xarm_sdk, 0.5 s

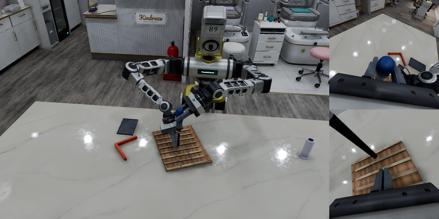R 535 -135 59, 61 35 -71, 29 -93 -21, 2. L 575 -136 272, 35 -78 -53, -91 -41 0, 34. Base. Camera 1492 -57 940, -82 -12 -57, -15 99 0
right.set_servo_cartesian([535.3, -135.3, 59.2, -163.5, -41.9, 6.3])
right.set_gripper_position(19)
left.set_servo_cartesian([574.9, -136.4, 272.1, 179.8, -58.1, -65.7])
left.set_gripper_position(265)
base.move(0.0, 0.0, 0.0)

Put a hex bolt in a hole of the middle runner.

right.set_servo_cartesian([500.7, -210.4, 59.6, -141.4, -17.7, -20.2])
right.set_gripper_position(111)
left.set_servo_cartesian([575.4, -135.6, 276.4, 179.8, -58.2, -65.7])
left.set_gripper_position(2)
base.move(-0.1, 0.0, 0.0)
